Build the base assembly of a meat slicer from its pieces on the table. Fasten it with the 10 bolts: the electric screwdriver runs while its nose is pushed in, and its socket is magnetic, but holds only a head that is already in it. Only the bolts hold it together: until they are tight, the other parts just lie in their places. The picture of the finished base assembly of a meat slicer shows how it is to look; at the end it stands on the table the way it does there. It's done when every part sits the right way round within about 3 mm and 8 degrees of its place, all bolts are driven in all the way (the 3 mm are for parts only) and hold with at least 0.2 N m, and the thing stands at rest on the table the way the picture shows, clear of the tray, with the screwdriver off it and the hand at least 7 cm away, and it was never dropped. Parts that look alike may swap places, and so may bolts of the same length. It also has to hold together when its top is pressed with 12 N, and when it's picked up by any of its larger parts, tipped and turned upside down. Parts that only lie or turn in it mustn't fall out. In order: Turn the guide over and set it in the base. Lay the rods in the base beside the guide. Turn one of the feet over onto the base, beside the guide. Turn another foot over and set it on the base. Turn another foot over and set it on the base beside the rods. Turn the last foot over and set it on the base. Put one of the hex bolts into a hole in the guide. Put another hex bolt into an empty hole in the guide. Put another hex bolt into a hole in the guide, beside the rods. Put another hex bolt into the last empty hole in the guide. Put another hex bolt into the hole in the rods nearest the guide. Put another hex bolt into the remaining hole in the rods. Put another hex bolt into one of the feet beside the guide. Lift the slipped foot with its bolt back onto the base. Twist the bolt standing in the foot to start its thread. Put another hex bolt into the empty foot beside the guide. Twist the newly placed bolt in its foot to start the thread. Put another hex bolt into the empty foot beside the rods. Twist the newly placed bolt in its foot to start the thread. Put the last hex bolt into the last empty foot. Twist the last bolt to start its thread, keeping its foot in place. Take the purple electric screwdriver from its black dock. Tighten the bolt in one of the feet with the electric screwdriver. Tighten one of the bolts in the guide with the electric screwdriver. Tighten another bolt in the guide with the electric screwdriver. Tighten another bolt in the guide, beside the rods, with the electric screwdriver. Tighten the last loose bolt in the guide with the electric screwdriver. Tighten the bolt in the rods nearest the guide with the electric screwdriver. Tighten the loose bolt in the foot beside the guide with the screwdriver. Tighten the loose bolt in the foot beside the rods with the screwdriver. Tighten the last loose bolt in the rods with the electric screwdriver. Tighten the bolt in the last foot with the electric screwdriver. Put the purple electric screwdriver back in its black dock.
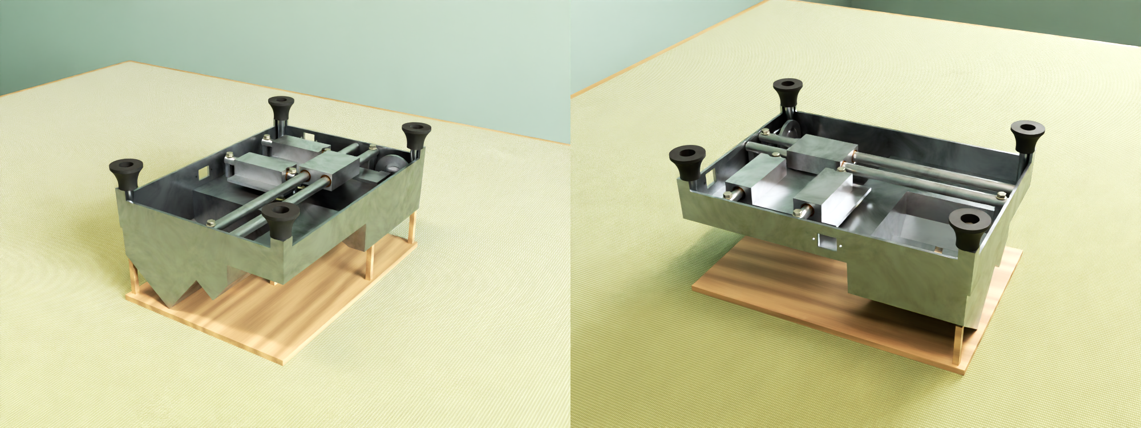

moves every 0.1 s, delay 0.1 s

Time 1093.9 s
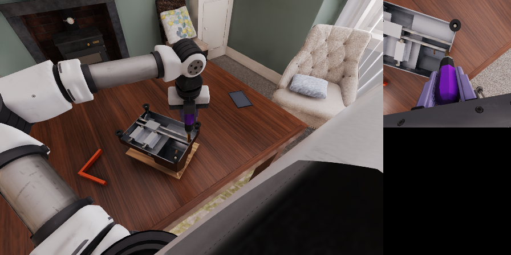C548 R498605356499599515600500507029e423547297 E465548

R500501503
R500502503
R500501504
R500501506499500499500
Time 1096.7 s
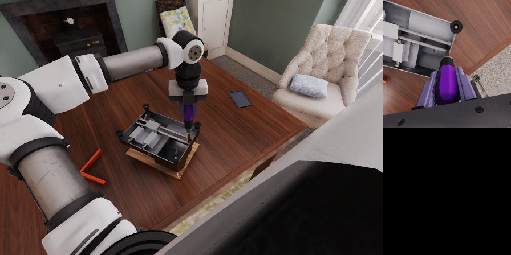C548 R498607362500600500600500507029e428550305 E465548

hold
hold
R500504501
hold
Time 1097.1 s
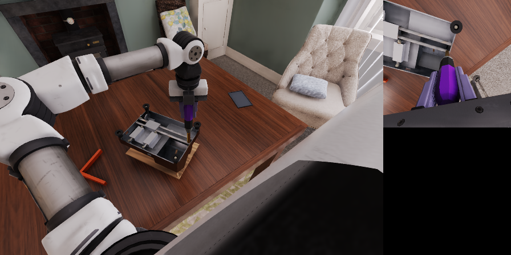C548 R498607362500600500600500507029e428550305 E465548

hold
R499504500
hold
hold
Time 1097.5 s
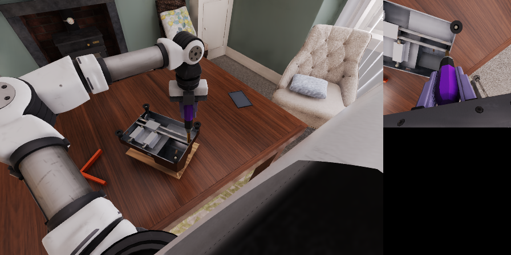C548 R498607362500600500600500507029e428550305 E465548

R500504501
hold
R500504500
hold
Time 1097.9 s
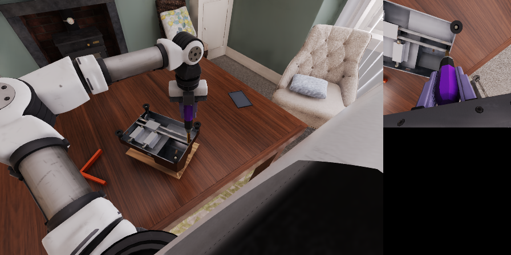C548 R498608362500600500600500507029e428550305 E465548

hold
hold
R500504500
hold
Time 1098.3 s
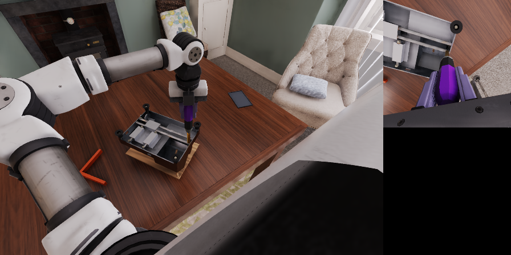C548 R498608362500600500600500507029e428550305 E465548

R500504500
hold
R500504500
R500505500
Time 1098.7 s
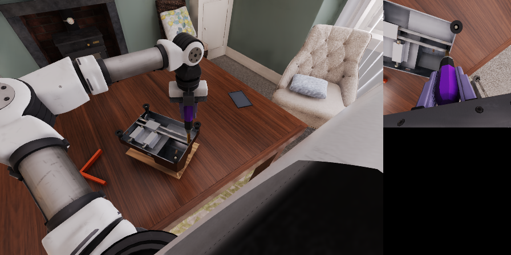C548 R498608362500600500600500507029e428550305 E465548

hold
hold
hold
R500504500
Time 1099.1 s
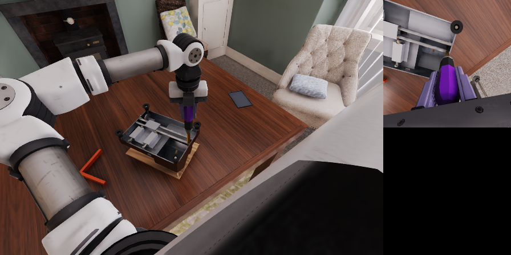C548 R498608362500600500600500508029e428550305 E465548

hold
hold
hold
hold
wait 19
